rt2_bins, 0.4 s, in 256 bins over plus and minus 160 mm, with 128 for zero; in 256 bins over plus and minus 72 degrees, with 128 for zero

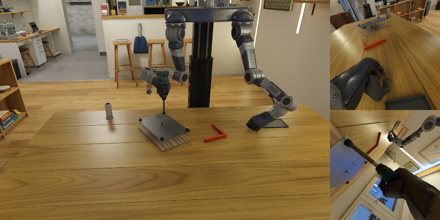R 431 -306 209, 99 -9 -10, 7 99 -14, 0, tips 35 64 103, 20 38 68, 5 37 68, -9 33 63, -22 31 60. L 467 208 1, -40 -7 -92, -17 99 -1, 2, tips 17 -35 106, 18 -60 108, 6 -43 73, -10 -40 66, -21 -39 59. Base. Camera 1568 -333 677, -90 3 -44, 4 100 -2

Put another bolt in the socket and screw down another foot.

0 128 128 128 128 128 128 255 128 128 128 128 128 128 128 128 128 128 128 128 128 128 128 127 128 122 128 128 128 252 128 128 128 128 128 128 128 128 128 128 128 128 128 128 128 128 128 128
